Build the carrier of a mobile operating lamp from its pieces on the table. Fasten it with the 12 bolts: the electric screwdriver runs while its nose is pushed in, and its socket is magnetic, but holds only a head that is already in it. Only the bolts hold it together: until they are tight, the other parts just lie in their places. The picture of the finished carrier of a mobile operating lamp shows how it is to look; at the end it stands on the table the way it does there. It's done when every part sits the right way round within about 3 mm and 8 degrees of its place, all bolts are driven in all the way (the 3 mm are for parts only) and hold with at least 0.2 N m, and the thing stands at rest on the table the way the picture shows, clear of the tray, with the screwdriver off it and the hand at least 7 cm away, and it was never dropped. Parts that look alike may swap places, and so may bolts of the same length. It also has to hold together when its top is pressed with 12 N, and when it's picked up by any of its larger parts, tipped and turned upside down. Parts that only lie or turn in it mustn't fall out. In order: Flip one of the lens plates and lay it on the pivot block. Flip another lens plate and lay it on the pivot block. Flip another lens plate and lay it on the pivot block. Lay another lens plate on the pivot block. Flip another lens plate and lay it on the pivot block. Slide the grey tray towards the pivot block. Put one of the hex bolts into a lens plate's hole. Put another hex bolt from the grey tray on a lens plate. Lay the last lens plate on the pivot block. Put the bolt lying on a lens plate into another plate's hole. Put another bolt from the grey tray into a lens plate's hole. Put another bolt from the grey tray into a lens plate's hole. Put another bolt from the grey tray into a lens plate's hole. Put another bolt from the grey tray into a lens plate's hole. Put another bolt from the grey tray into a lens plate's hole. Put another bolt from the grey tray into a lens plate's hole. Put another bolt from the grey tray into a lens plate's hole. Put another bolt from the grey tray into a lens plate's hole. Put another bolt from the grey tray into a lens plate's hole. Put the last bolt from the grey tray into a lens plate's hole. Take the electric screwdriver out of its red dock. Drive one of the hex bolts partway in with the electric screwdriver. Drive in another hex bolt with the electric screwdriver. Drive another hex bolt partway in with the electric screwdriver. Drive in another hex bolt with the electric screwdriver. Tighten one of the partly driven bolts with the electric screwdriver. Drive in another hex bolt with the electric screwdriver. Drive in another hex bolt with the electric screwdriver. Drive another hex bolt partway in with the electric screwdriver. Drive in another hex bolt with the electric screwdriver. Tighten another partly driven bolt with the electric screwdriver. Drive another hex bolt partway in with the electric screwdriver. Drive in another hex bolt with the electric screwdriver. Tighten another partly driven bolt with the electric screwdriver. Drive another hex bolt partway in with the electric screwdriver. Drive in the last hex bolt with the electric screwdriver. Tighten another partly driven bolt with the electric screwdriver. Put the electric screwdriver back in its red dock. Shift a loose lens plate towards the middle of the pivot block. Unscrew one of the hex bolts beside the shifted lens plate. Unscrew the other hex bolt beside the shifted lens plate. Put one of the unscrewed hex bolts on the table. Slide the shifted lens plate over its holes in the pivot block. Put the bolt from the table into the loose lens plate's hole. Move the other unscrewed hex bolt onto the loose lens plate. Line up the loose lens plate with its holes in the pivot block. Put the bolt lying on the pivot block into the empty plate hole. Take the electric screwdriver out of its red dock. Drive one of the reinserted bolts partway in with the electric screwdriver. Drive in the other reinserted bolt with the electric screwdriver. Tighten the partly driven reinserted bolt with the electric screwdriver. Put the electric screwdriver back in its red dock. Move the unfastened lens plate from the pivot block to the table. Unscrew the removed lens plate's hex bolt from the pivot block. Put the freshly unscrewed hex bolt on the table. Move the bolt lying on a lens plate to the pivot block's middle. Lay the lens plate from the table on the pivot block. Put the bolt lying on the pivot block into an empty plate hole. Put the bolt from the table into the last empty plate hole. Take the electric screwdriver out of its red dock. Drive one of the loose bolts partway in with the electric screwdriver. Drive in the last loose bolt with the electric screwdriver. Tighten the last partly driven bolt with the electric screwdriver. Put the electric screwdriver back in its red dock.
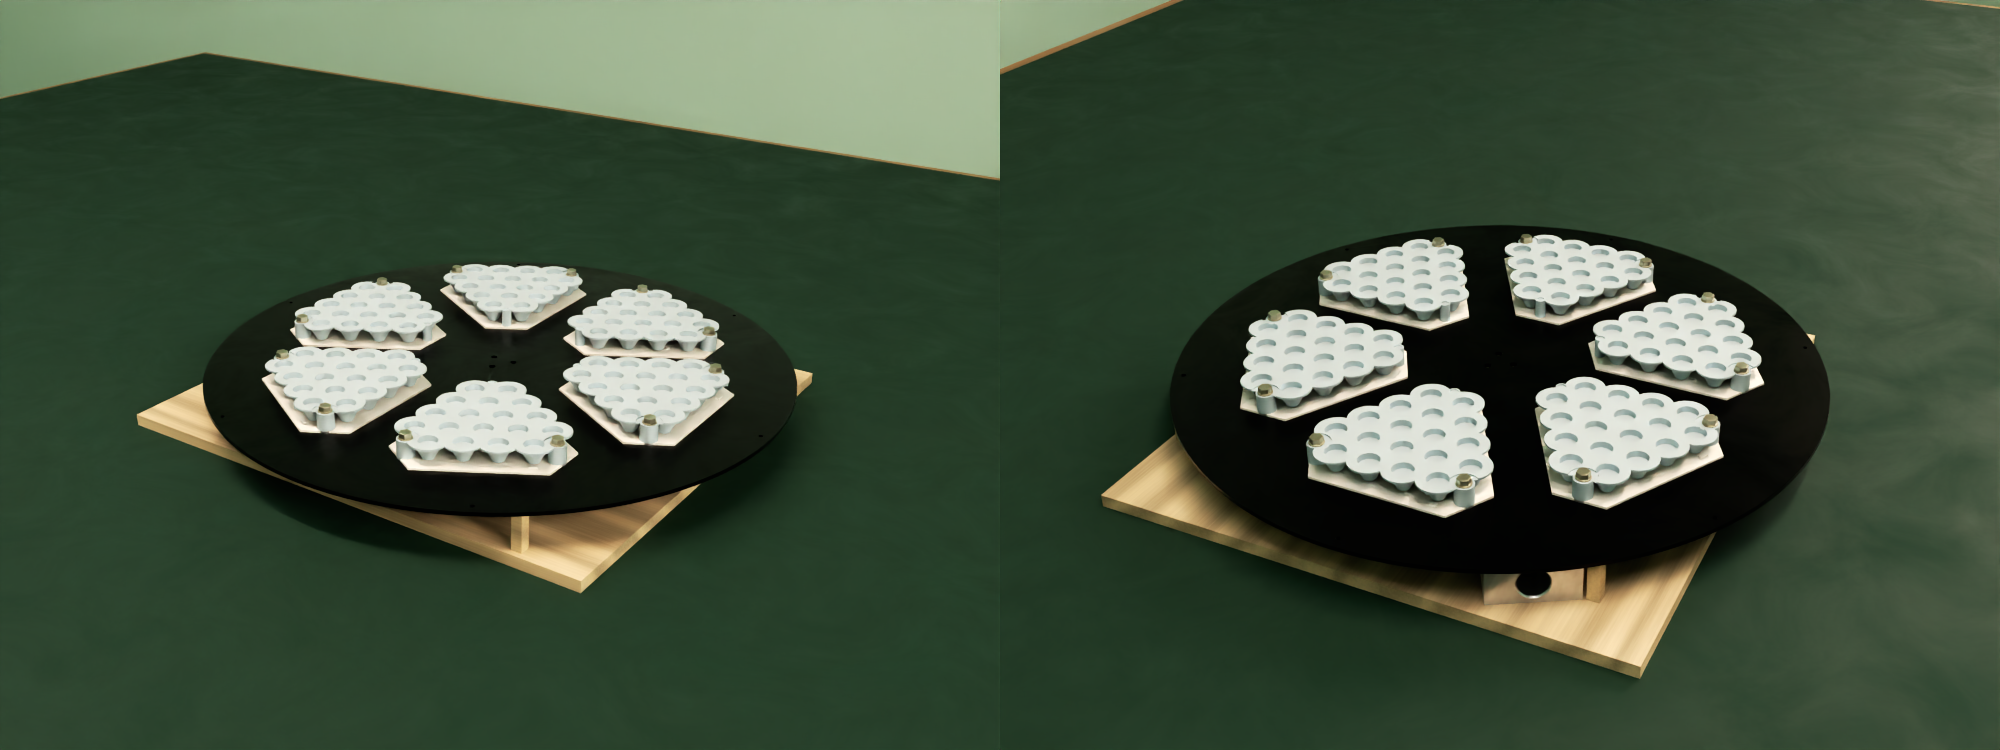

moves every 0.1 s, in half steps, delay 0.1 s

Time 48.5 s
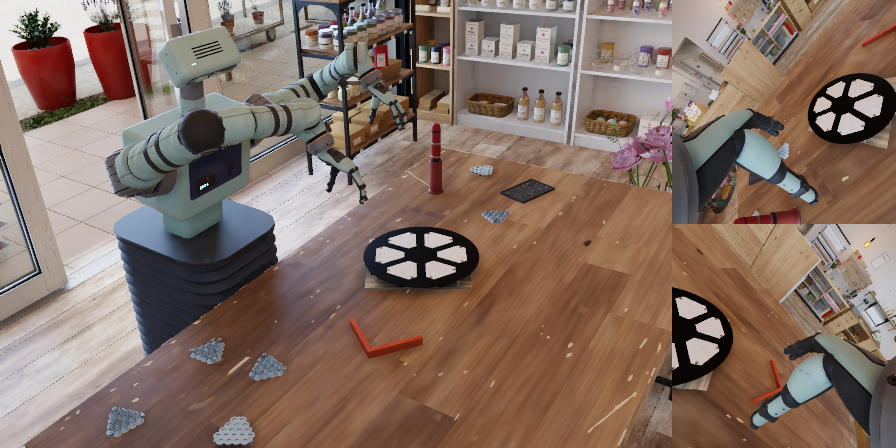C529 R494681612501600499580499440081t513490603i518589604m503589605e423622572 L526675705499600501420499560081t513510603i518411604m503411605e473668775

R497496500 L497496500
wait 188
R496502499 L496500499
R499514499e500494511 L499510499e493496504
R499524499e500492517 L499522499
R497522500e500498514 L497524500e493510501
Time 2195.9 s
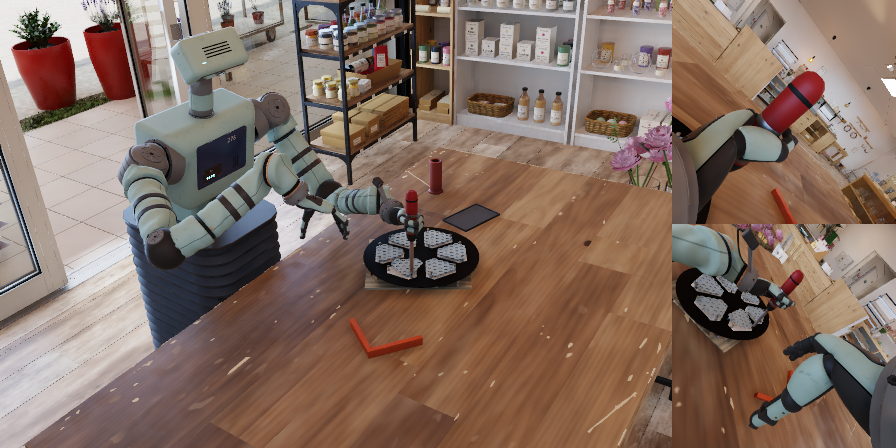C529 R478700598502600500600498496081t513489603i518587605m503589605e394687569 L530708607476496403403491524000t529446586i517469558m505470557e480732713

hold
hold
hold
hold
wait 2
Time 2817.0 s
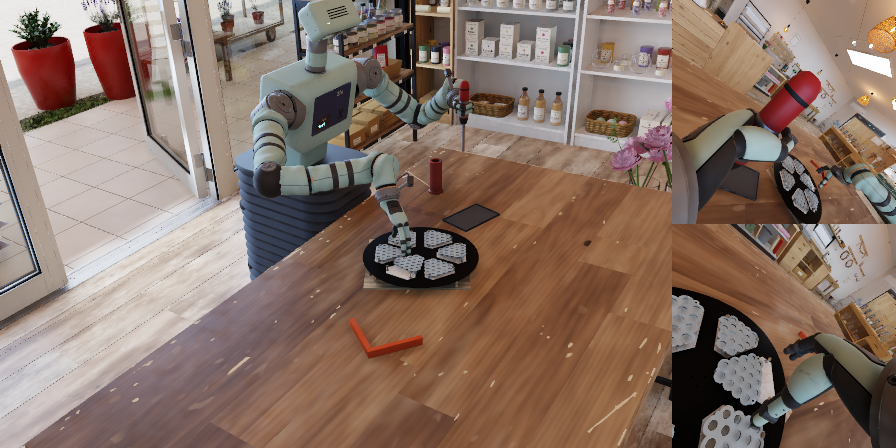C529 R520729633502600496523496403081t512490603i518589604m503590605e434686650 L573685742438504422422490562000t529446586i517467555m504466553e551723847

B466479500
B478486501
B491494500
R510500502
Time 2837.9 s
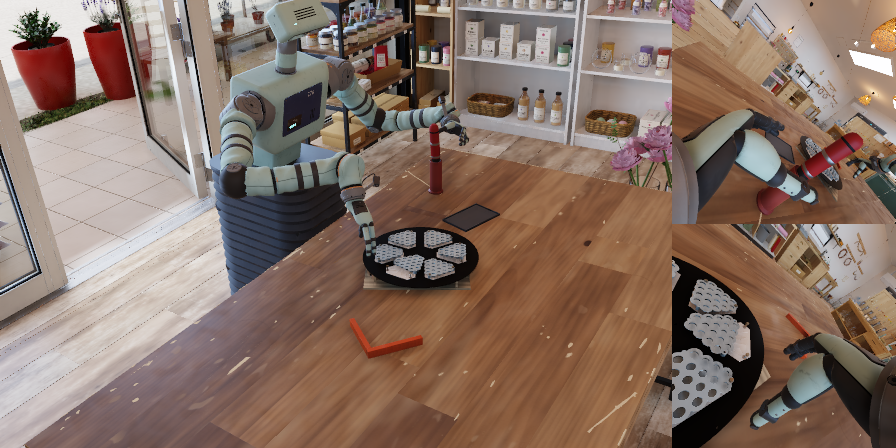C529 R506728634502600497523496403081t512490603i518589604m503590605e427687650 L581717771438504421421491561081t513510603i518412605m504410606e528729857

B538521501
B542523501
B539522501
B530517501
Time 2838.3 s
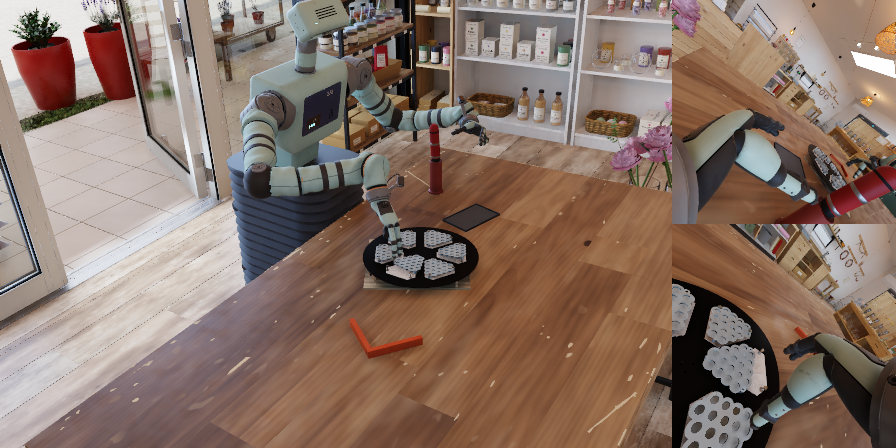C529 R528729631501600497523497403081t512490603i518589604m503590605e447687648 L602718768439503421421490561081t513510603i518412605m504410606e547729854

B516509500
hold
hold
hold
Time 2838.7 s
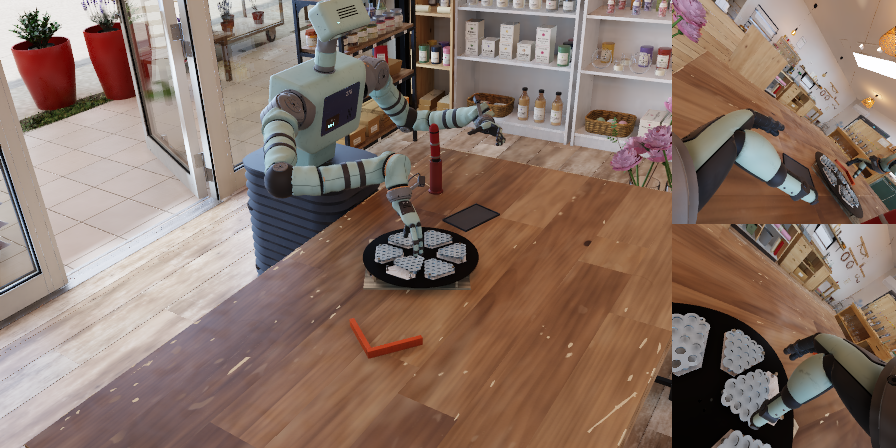C529 R533728631502600496523496403081t512490603i518589604m503590605e450686647 L607717768439503421421490561081t513510603i518412605m504410606e551729854

hold
hold
hold
hold
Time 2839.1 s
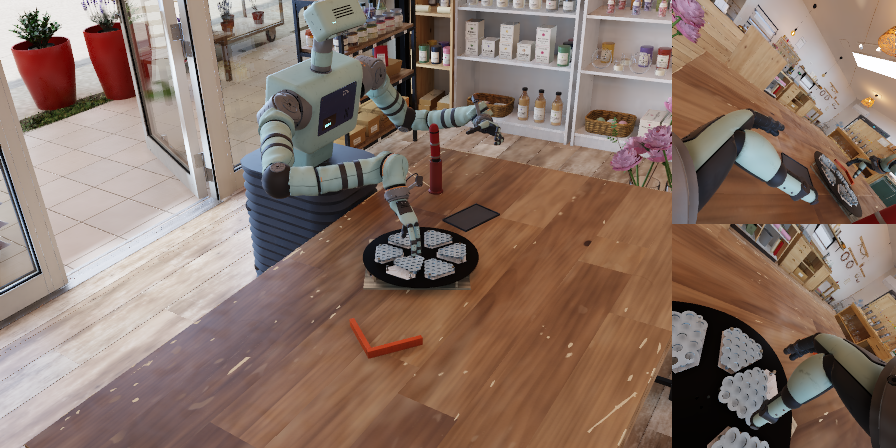C529 R534729630501600497523496403081t512490603i518589604m503590605e451687647 L608718768439503421421490561081t513510603i518412605m504410606e552729853

hold
hold
hold
hold
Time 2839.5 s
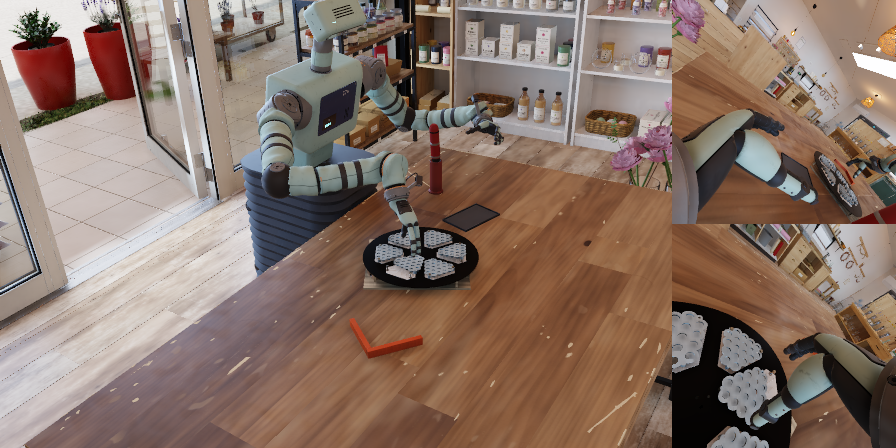C529 R533729630502600497523496403081t512490603i518589604m503590605e451687647 L607717768439503421421490561081t513510603i518412605m504410606e552729853

Ri499501500m500497500
Ri498501500m500480498
Ri496500500m501457484
Ri496499500m502454467
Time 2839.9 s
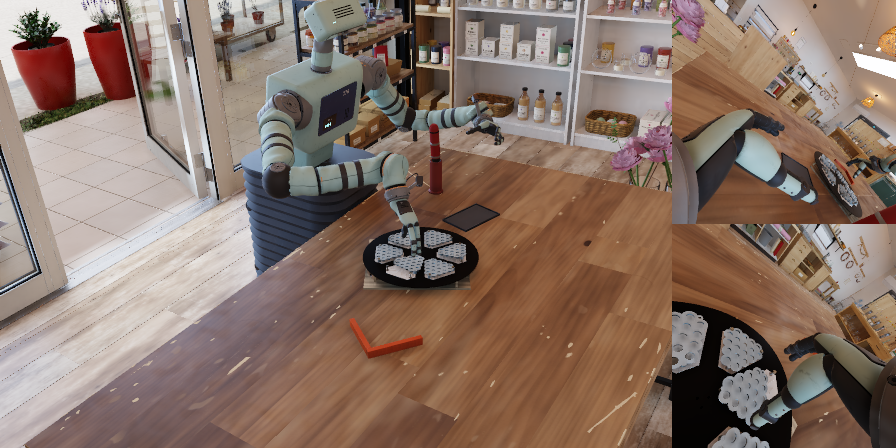C529 R533729630502600497523496403081t512489603i517589604m503578605e451687647 L608717768439503421421490561081t513510603i518412605m504410606e552729854

Rm502468464
Ri498500500m501487475
hold
Rm500498494
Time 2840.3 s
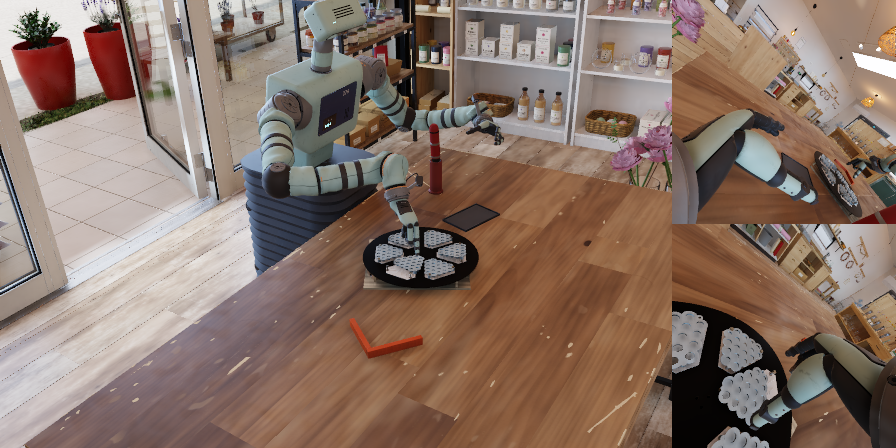C529 R533729630502600497523496403061t512490603i513588604m505537568e451687647 L608717768439503421421490561081t513510603i518412605m504410606e552729854

Rm500499495
hold
hold
hold
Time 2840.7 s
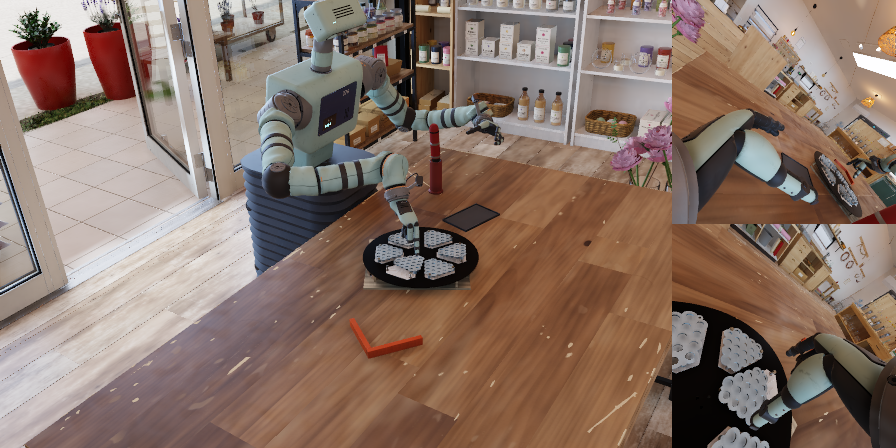C529 R533729630502600497523496403061t512489603i513589604m505536562e451687647 L608717768439503421421490561081t513510603i518412605m504410606e552729854

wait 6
Rt501501500i500499500
R496498501500496500500t501506501i500494501
R493498501500492500500t500512501i500489501
R486500500500484500500t500515501i500485501
R479504498500476500500t500513500i500486500
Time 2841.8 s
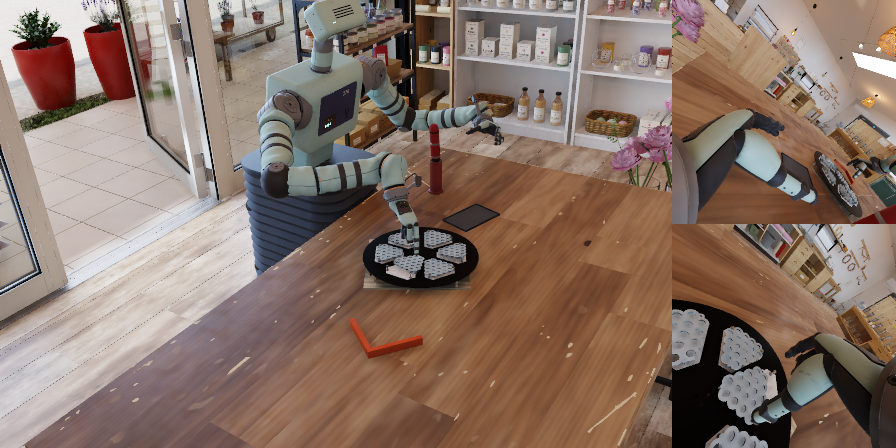C529 R532729631502600497528496404048t513498604i513580605m505536562e448686647 L608717768439503421421490561081t513510603i518412605m504410606e552729853

R475506497500472500500t500512500i500487500
R475506497501470501500t500513500i500487500
R475508497501468501500t500513500i500488500
R475506497501466499500t500510500i500495500
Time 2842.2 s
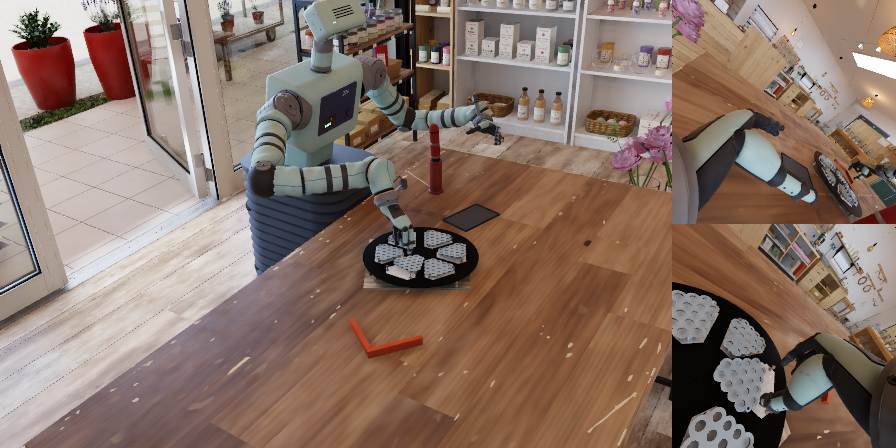C529 R527731630501600497548497412024t513513605i513564605m505536562e438684647 L607717768439503421421490561081t513510603i518412605m504410606e552729853

R473506498501468499500t500504500i500495500
R473506498501468501500t500503500
R475508500501468501500t500500499i500498500
R476508498503472500500t501512497i501488497m500501499
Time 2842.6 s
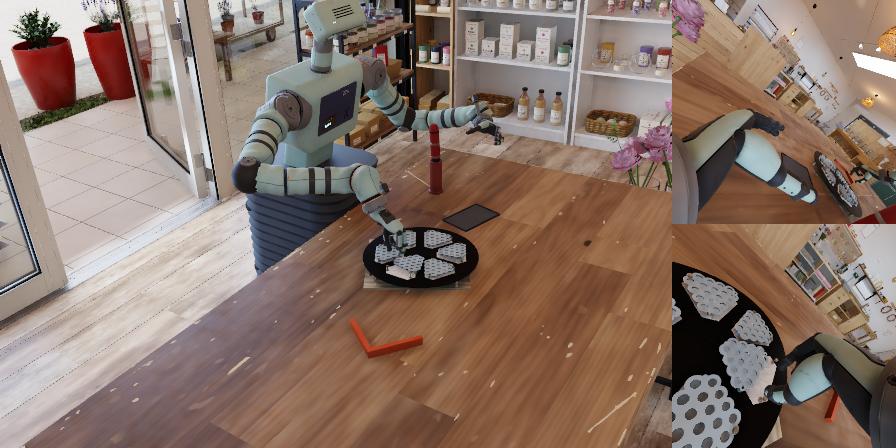C529 R521733629501600498569498428015t513520605i513558605m505536562e429681648 L607717768439503421421490561081t513510603i518412605m504410606e552729853

R480504500501478499500t502524492i503477492m500500497
R487500501500484500500t503529489i504473488
R494500500t499493503i499509503m501500500
R497500500500498500500t499487504m500500502
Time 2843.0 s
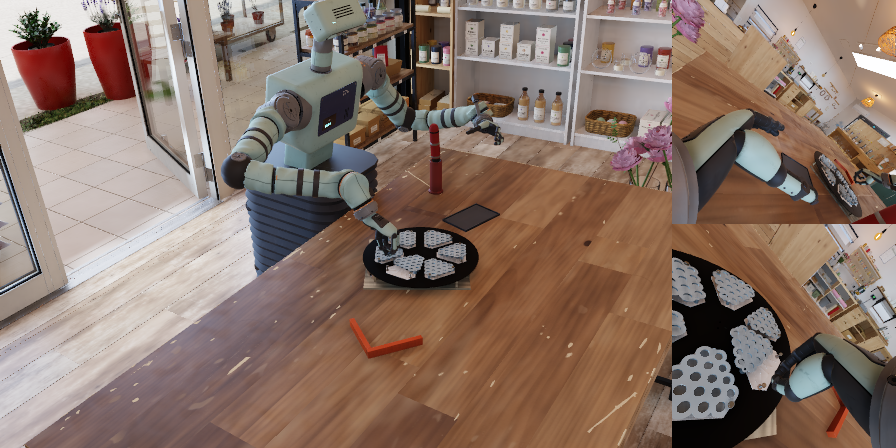C529 R518735629502600499579498439000t514535600i515543601m505536560e426679649 L607717768439503421421490561081t513510603i518412605m504410606e552729853

hold
Rm500500502
hold
R499496501
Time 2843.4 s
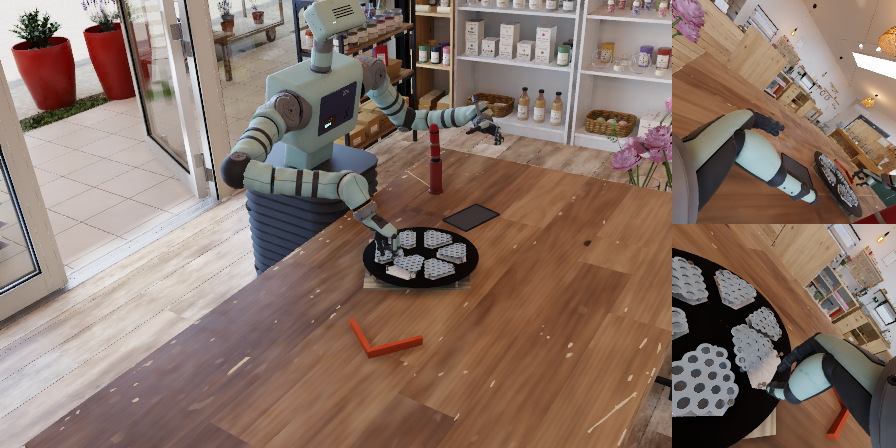C529 R518735629502600499579498439011t513523604i513556606m505536562e425679649 L607717768439503421421490561081t513510603i518412605m504410606e552729853

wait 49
Rt500503500i500496500
R499502501t500505499i500494498
R496508501t501517495i502483494m500500498
R496514501t503528488i505473487m500500497
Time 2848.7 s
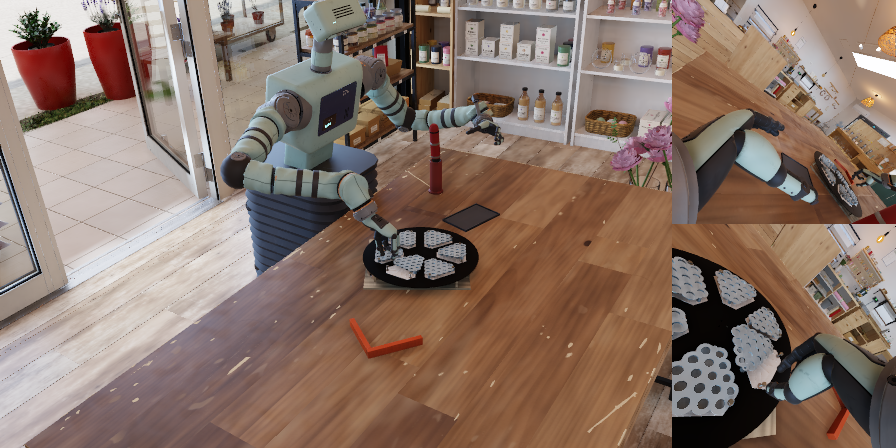C529 R518736629502600499579498439006t513526604i513552605m506536562e425679649 L607717768439503421421490561081t513510603i518412605m504410606e552729853

R497518503t504530485i506473485
R497518503t503521489i504481490m500500497
R497514503t503518491i503485492m500500497
R497510503t500491503i498510504m500500502
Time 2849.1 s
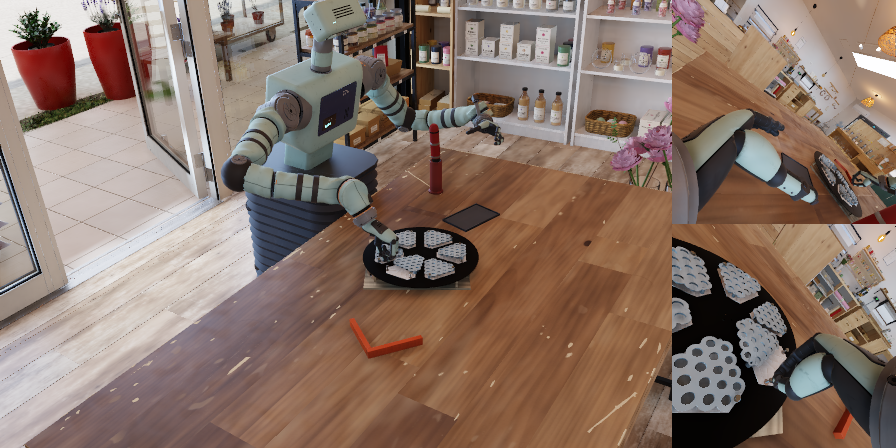C529 R517740629502600499579498439000t512536601i515542602m506536559e425682649 L607717768439503421421490561081t513510603i518412605m504410606e552729853

R497506503m500500504
R499504501
R499506501i499506502
hold
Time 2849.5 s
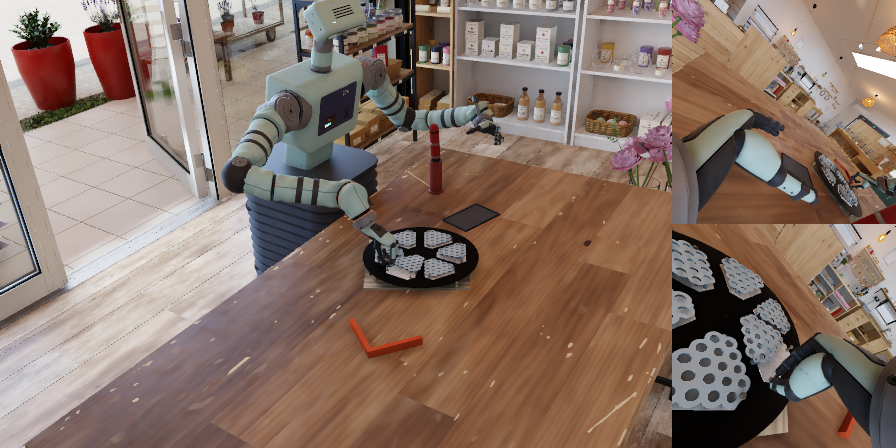C529 R517742630502600499579498439003t512528604i513551605m506536562e425683649 L607717768439503421421490561081t513510603i518412605m504410606e552729853

Ri500501500
hold
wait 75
R499498499
hold
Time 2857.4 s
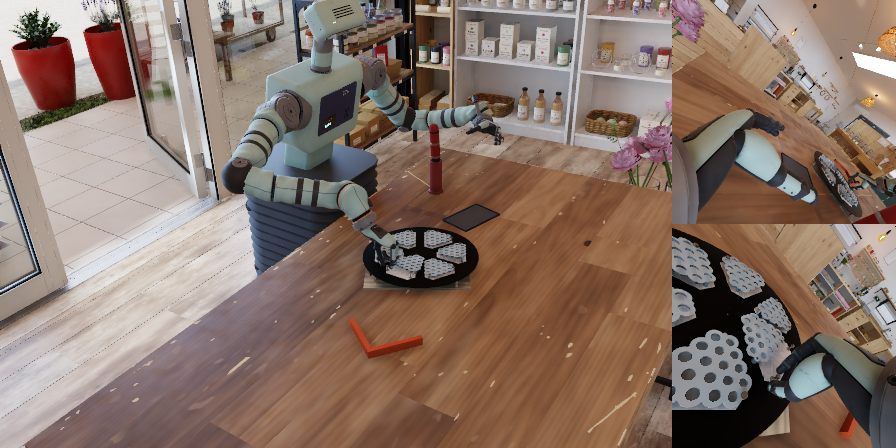C529 R517742630502600499579498439005t513527604i513552605m506537562e425683649 L607717768439503421421490561081t513510603i518412605m504410606e552729853

hold
R500498500
hold
hold
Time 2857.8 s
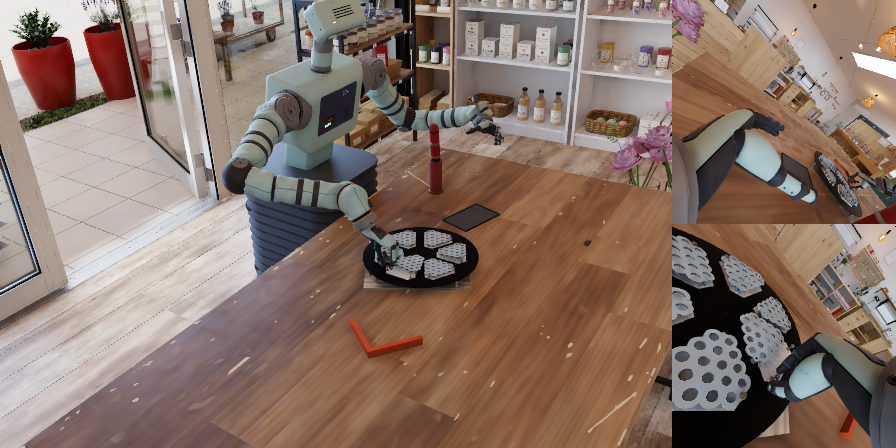C529 R517743629502600499579498439005t513527604i513552605m506537562e426683649 L607717768439503421421490561081t513510603i518412605m504410606e552729853

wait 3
Rt500501500i500498500
Rt500504500i500495500
hold
Rt500504500i501495500
Rt500504500i500498500
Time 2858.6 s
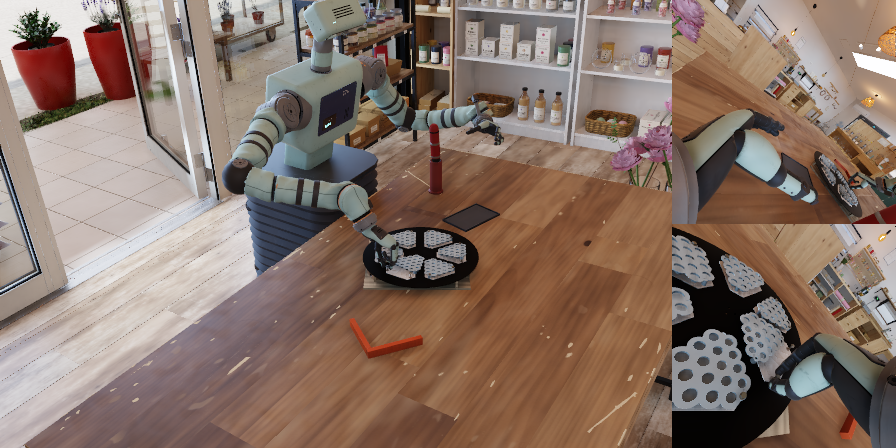C529 R517743629502600499579498439000t513530604i513548606m506537562e426683649 L608717768439503421421490561081t513510603i518412605m504410606e552729853

Ri500500499
Rt500501500i500496499
Rt500504499i501492498m500500498
Rm500500497
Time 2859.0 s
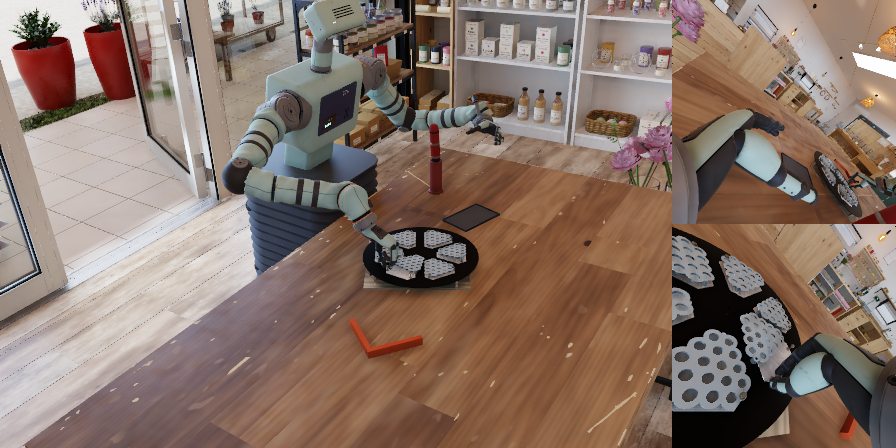C529 R517743629502600499579498439000t513531605i513548606m506537562e426683649 L607717768439503421421490561081t513510603i518412605m504410606e552729853

Rt500505498i501492498
Rm500500497
Rm500500497
hold
Rm500500498
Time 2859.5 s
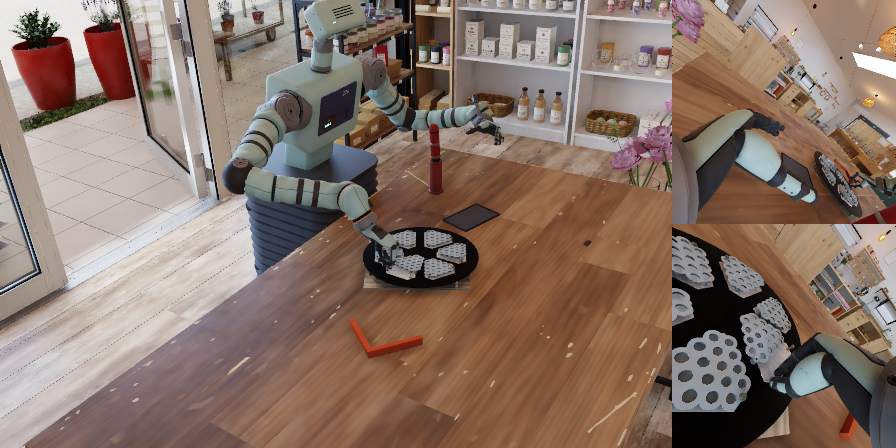C529 R517743629502600499579498439000t513532604i513547606m506537557e426683649 L608717768439503421421490561081t513510603i518412605m504410606e552729853

hold
hold
hold
hold
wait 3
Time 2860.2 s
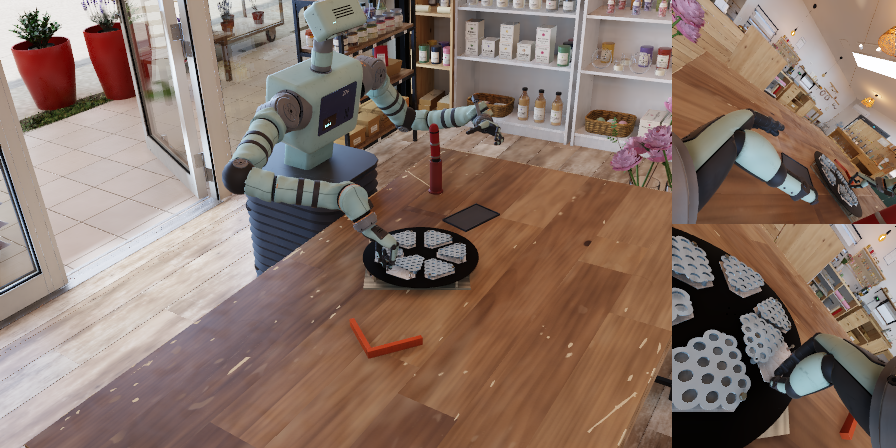C529 R517743629502600499579498439000t513532604i513547606m506537556e426683649 L608717768439503421421490561081t513510603i518412605m504410606e552729853

hold
hold
hold
hold
hold
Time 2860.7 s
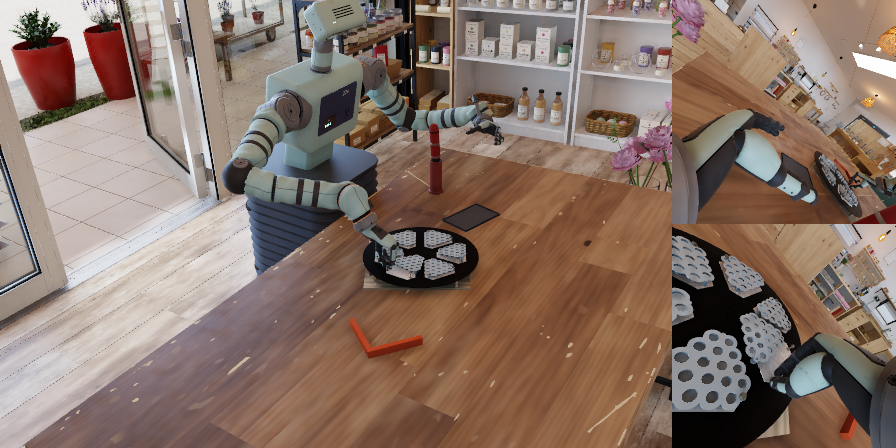C529 R517743629502600499579498439000t513532604i513547606m506537556e426683649 L608717768439503421421490561081t513510603i518412605m504410606e552729853

Rt501506498i501494498
Rt500499500i500501500m500500502
Rt500495500i500505500
Rm500500503
Rt501497500
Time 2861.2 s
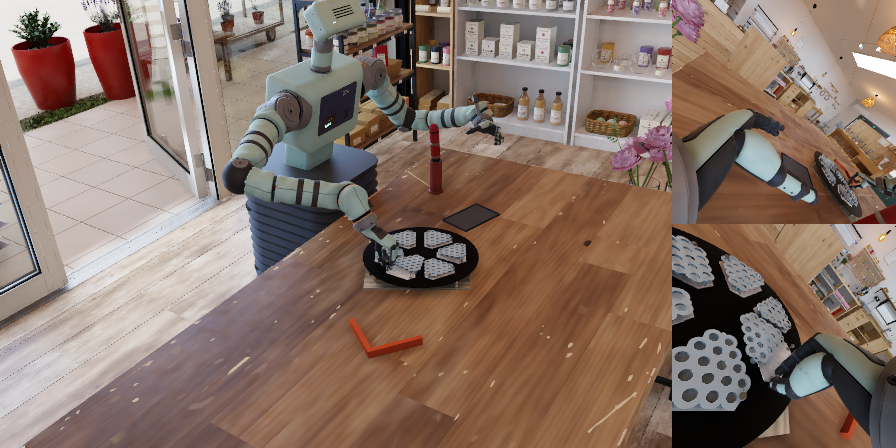C529 R517743629502600499579498439002t513529604i513550606m506537558e426683649 L607717768439503421421490561081t513510603i518412605m504410606e552729853

Rm500500502
Rm500500502
Rt501502500i500498500
Rt501505499i500494499
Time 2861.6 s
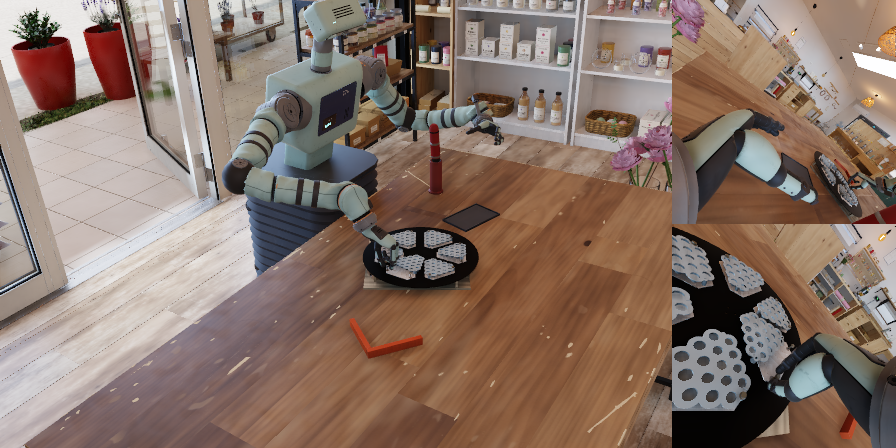C529 R517743629502600499579498439004t514528604i513552606m506537561e426683649 L607717768439503421421490561081t513510603i518412605m504410606e552729853

Rt501509499i501490499m500500501
Rt500509498i501490498
Rt498507499
hold
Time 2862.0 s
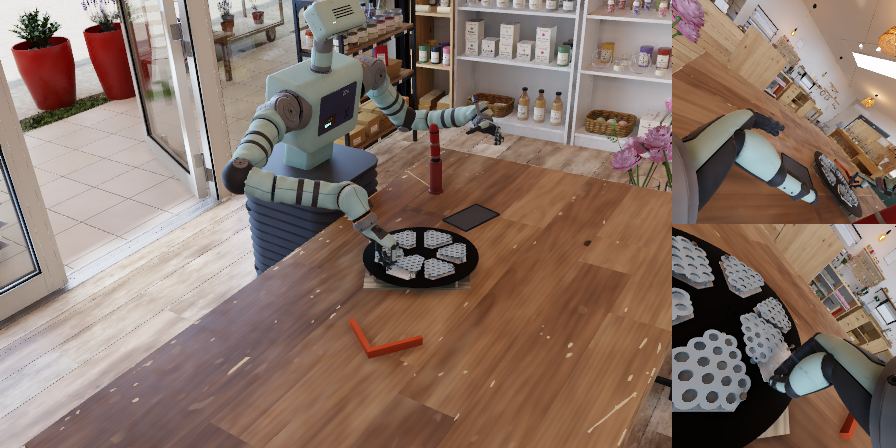C529 R517743629502600499579498439000t514533604i513547606m506537561e426683649 L608717768439503421421490561081t513510603i518412605m504410606e552729853

Ri502493498
Rt498507498
Rt498507498i503492498m500500501
hold
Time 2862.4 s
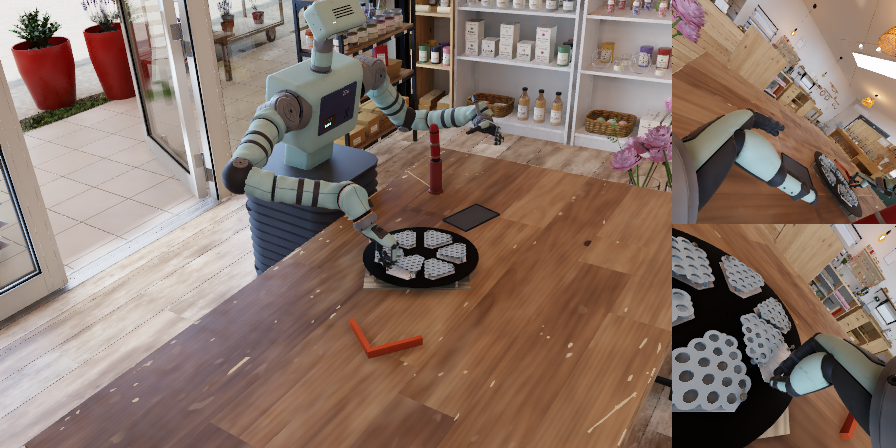C529 R517743629502600499579498439000t512533604i515546606m506537562e426683649 L608717768439503421421490561081t513510603i518412605m504410606e552729853

Rt498508498i502492498
hold
hold
Rt495500499i503502500
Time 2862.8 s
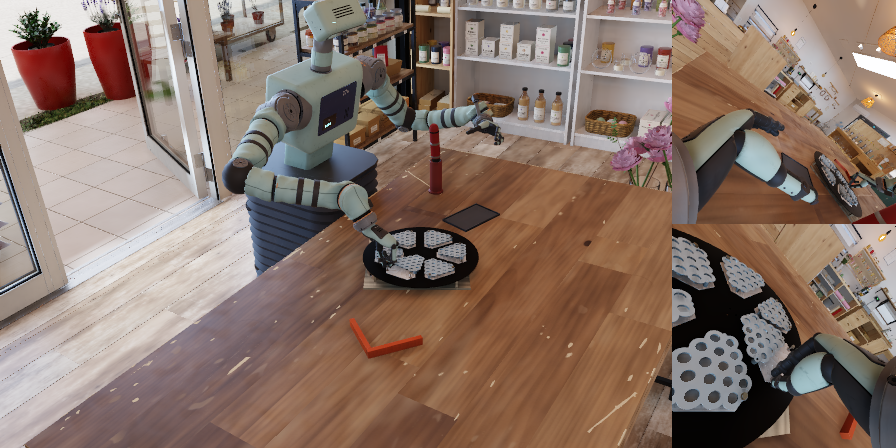C529 R517743630502600499579498439000t510534604i518542605m506537562e426683649 L608717768439503421421490561081t513510603i518412605m504410606e552729853

Rt493498500i505505501
Ri504506501
Rt499496500i500508501
Rt506495499i495509500
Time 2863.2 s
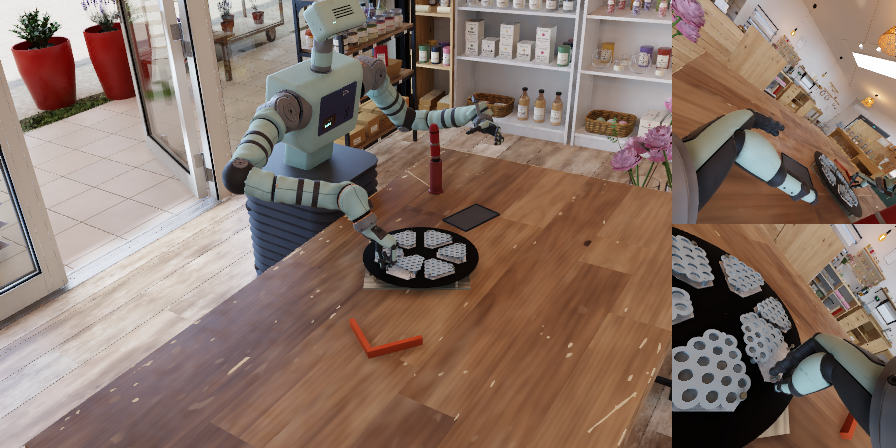C529 R517743629502600499579498439000t504532604i520544606m506537562e426683649 L608717768439503421421490561081t513510603i518412605m504410606e552729853

Rt509495500i492508500
Rt508498499i494504499
Rt505503499i497499499
Rt502508499i500493499
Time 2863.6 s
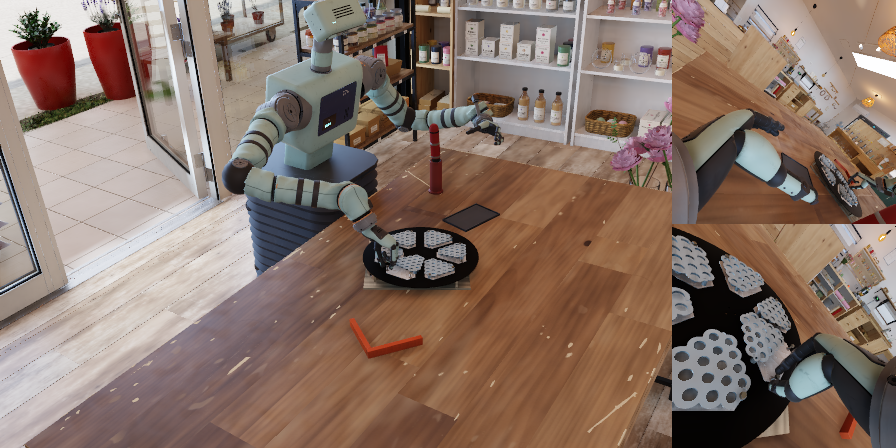C529 R517743629502600499579498439002t513529604i513550606m506537562e426683649 L607717768439503421421490561081t513510603i518412605m504410606e552729853

Rt500510499i501490499
Rt498507499
Ri501492498
Rt498506498
